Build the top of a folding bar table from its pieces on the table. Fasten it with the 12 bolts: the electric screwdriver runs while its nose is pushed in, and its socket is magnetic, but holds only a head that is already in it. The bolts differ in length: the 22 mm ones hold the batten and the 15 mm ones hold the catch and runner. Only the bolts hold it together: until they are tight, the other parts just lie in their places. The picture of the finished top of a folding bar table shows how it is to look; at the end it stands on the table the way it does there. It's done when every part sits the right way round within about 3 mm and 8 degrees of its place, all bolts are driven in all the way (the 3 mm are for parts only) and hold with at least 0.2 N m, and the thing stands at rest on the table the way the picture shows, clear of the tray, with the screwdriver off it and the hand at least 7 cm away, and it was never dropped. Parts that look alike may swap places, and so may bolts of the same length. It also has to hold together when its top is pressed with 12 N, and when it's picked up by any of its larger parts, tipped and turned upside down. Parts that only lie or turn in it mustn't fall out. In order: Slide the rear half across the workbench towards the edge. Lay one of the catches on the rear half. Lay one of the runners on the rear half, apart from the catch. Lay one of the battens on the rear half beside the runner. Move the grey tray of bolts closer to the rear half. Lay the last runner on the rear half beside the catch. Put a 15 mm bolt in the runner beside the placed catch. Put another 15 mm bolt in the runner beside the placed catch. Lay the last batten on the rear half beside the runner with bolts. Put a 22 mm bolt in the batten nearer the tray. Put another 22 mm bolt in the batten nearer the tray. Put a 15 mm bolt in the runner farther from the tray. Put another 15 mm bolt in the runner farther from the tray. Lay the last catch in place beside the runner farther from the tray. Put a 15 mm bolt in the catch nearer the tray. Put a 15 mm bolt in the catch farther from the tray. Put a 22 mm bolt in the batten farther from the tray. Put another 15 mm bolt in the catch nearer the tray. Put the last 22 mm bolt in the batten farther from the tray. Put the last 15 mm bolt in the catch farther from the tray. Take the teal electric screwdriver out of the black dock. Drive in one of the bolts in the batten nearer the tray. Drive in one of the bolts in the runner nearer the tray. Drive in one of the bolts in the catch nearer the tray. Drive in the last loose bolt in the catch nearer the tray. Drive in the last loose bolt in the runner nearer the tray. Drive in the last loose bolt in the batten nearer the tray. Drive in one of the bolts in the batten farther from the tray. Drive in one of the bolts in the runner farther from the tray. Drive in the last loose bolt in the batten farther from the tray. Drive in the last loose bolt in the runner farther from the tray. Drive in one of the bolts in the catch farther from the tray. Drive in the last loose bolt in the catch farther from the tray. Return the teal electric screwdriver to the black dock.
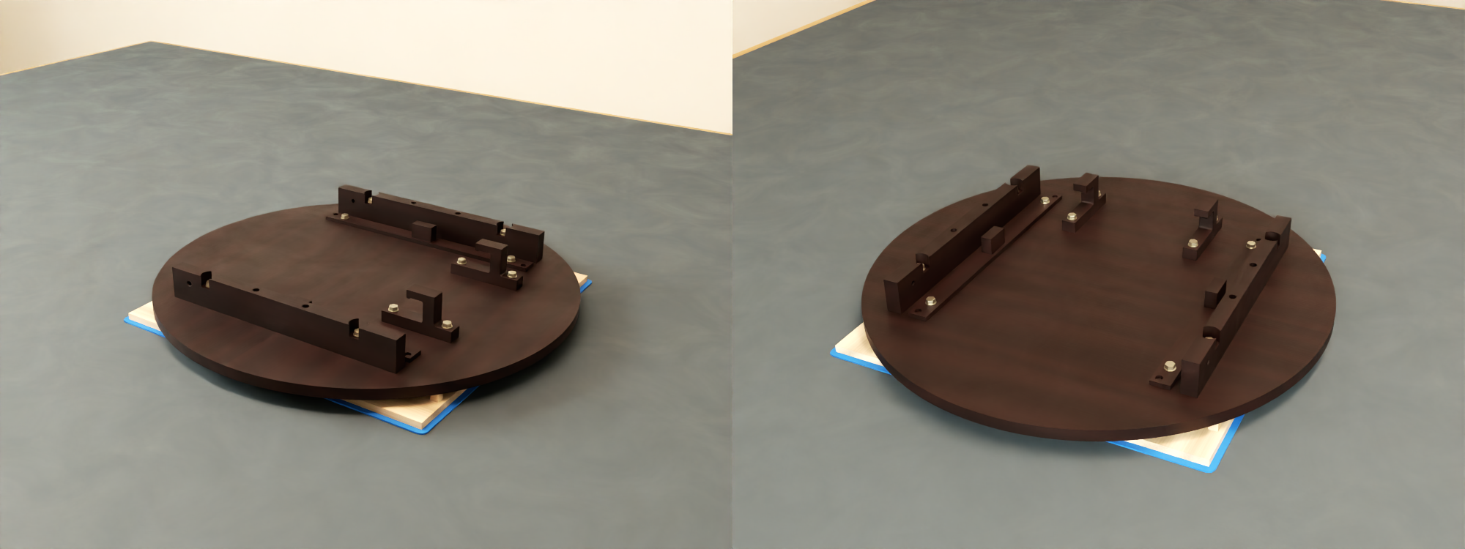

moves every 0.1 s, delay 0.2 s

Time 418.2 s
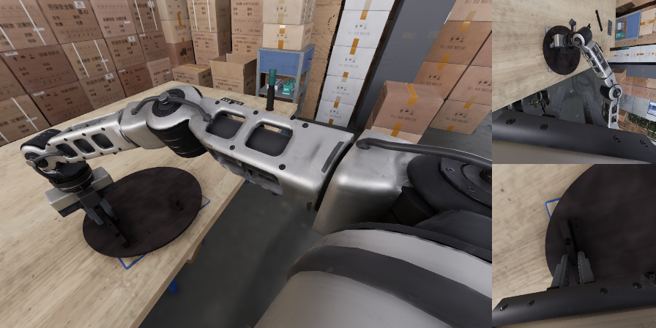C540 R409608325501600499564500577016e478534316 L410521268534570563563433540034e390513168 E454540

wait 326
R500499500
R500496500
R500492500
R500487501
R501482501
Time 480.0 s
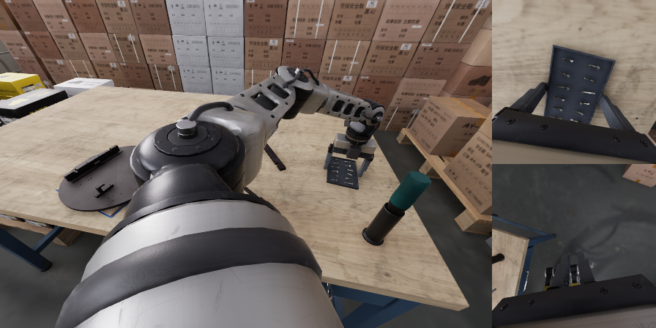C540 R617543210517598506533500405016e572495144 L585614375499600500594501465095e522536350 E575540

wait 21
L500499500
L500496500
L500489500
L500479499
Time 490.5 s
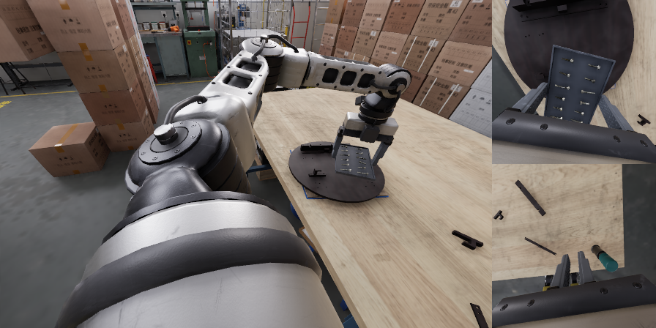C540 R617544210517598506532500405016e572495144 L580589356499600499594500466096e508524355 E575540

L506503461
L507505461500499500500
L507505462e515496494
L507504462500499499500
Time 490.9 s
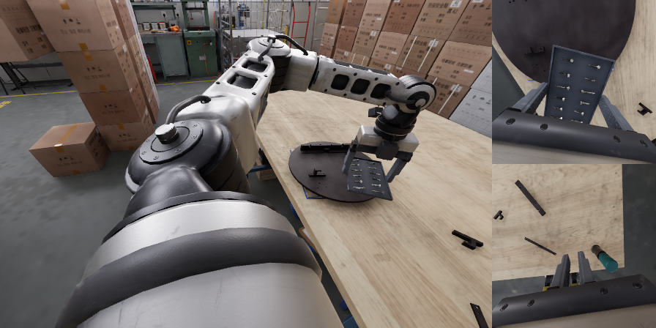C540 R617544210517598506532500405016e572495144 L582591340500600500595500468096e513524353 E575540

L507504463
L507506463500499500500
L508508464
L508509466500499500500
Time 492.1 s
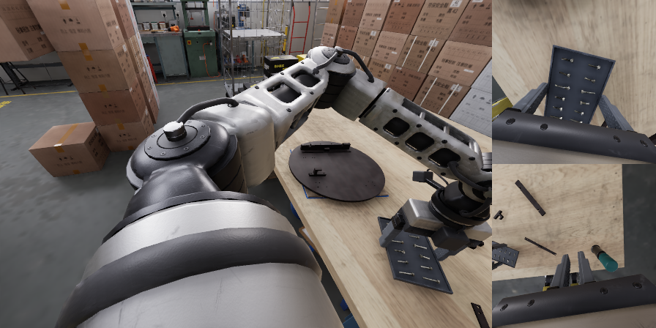C540 R617543210517598506532500405016e572495144 L590607300500600500596500472096e537528340 E575540

L499506495
L499504497
L500502499
L500502500
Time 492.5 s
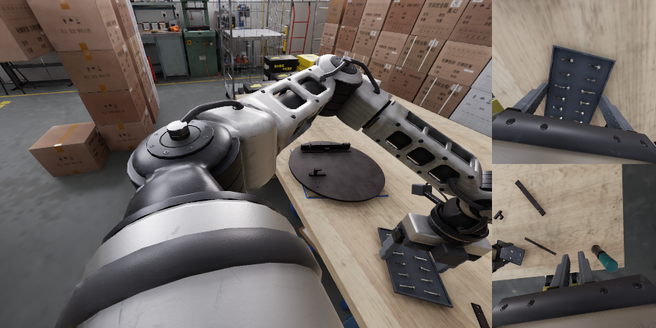C540 R617543210517598506532500405016e572495144 L590611297501600500596499472096e538530339 E575540

L500501500
L500501500
L500500500
L500499500
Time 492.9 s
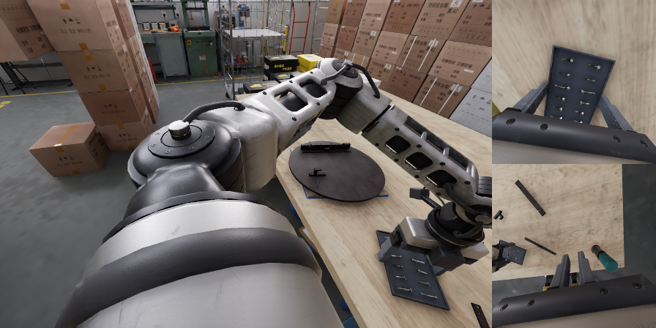C540 R617543210517598506532500405016e572495144 L590613297501600500596499472096e538531339 E575540

hold
hold
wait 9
L500502499500500499514
hold
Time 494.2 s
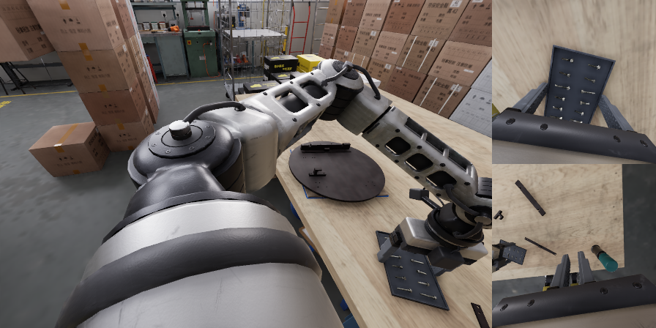C540 R617543210517598506532500405016e572495144 L591614297500600500596500472096e539531339 E575540

hold
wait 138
L500500500
L500497501
L500493501500500500500
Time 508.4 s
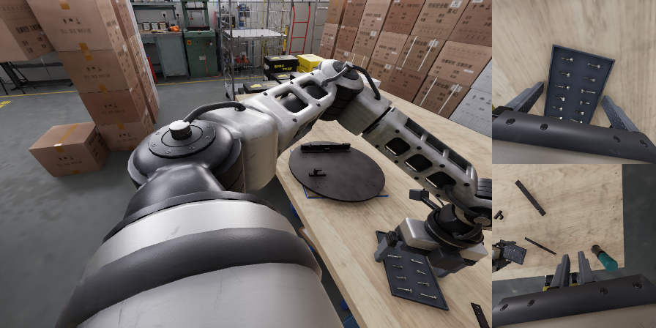C540 R617543210517598506532500405016e572495144 L591614297501600500596500472110e539531339 E575540

L500488500
L500484500500502500500
L500481498500505500500e499488500
L501480495500509500491
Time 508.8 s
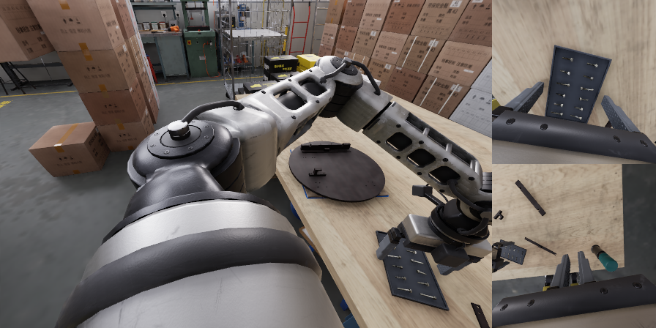C540 R617543210517598506532500405016e572495144 L591609297501600500596499471110e538529339 E575540

L502483493500514500500
L503486491500517500491
L503489488500518500500
L504491485500518500491
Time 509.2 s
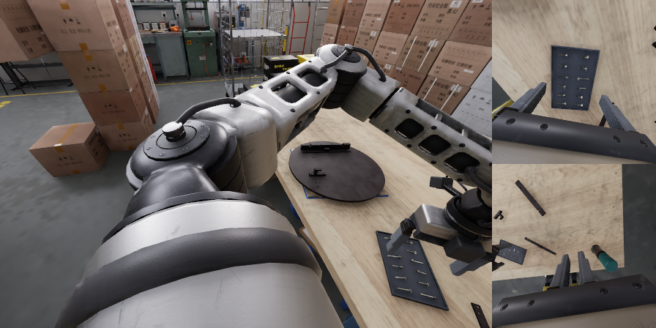C540 R617543210517598506532500405016e572495144 L591601294501600500589499454092e538525338 E575540

L505494483500518500500
L506496482500519500491
L506497482500519500500
L505499483500518500491
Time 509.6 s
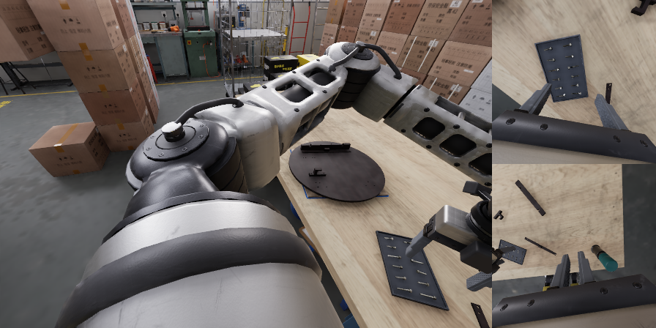C540 R617543210517598506532500405016e572495144 L593598287501600500572499431074e542524335 E575540

L505500483500518500500
L506500483500518500491
L506500483500518500500
L505500483500518500491
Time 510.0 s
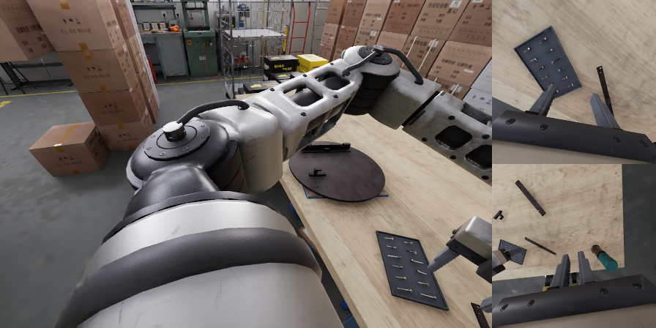C540 R617543210517598506532500405016e572495144 L596598279500600500550500414056e547525329 E575540

L505500483500518500500
L505500483500519500491
L506500483500519500500
L506500483500518500494
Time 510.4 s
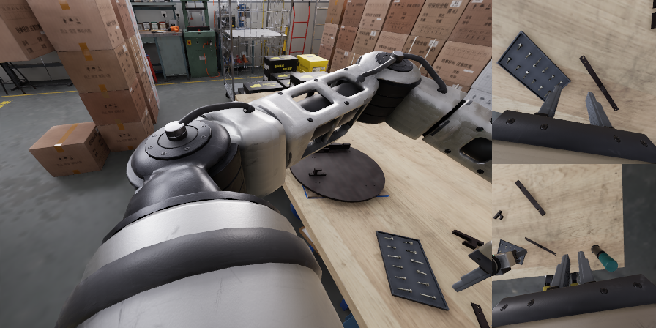C540 R617543210517598506532500405016e572495144 L598598272500600500524500403038e551526324 E575540

L505502483500518500500e509500486
Re500499500 L505503482500518500500
L506504483499518499500e508502485
L505506484499518500500
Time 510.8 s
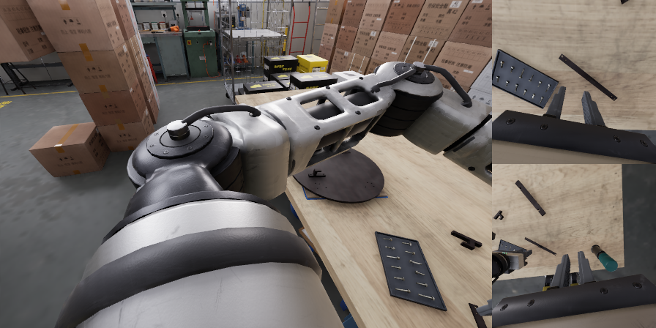C540 R618545210518598506532500405016e572496144 L600600264500600500497500400032e555528317 E575540

L506505486500518500500
L504510487500517500500
L503512491500514499500
L502512494500510500500
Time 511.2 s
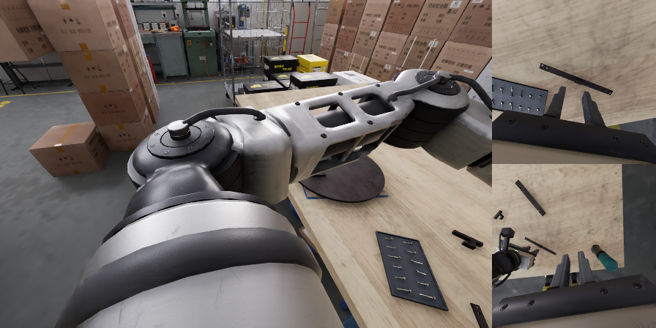C540 R617544210517598506532500405016e572495144 L602602258500600500470500405032e558529311 E575540

L501509497500505500500
L500506499
hold
hold
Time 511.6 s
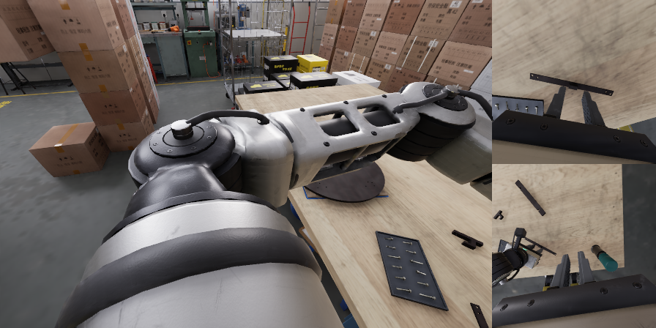C540 R617544210517598506532500405016e572495144 L603606256500600500461500408032e558532310 E575540

hold
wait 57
L501502500
L501505501
L501509501
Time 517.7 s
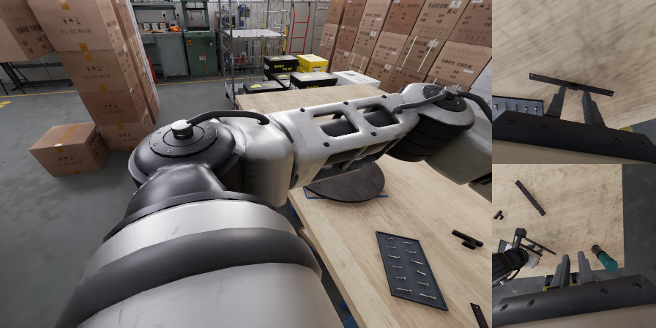C540 R617544210517598506532500405016e572495144 L603606256500600500462500408032e558532310 E575540

L502511501
L502511500
L501510500
L500507500
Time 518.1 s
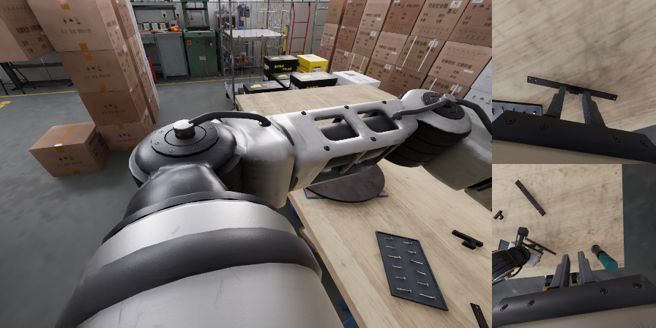C540 R617544210517598506532500405016e572495144 L604611257500600500462500408032e559534309 E575540

L500505500
L500503500
hold
L500500500500500500491
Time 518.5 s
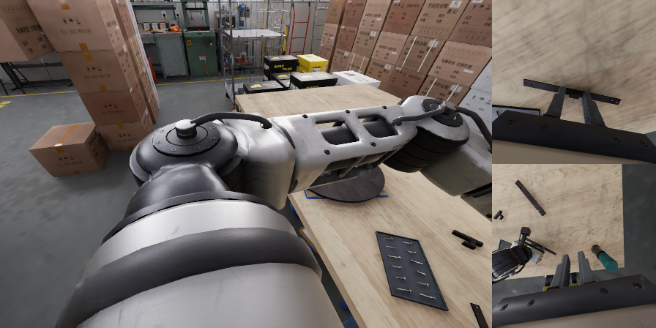C540 R617544210517598506532500405016e572495144 L604613256500600500462500408032e559536308 E575540

hold
hold
L500500500500500500491
hold
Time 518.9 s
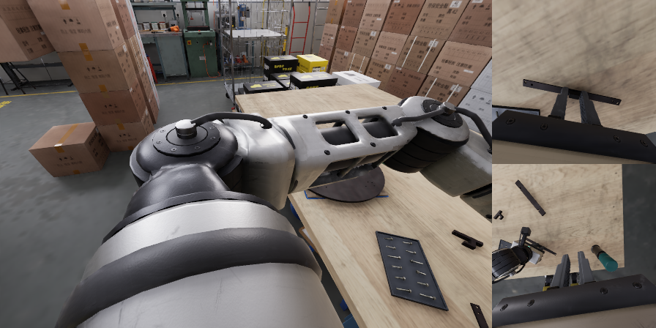C540 R617544210517598506532500405016e572495144 L604613256500600500462500408023e559536308 E575540

L500500501500500500492
hold
L500500500
hold
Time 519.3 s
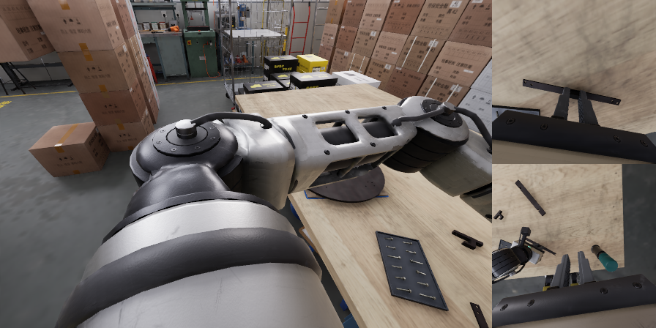C540 R617544210517598506532500405016e572495144 L604613257500600500462500408017e559536308 E575540

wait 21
L500499500
L500495501
L500489503500501500500
L500481507500503500500
L498475513500506500500
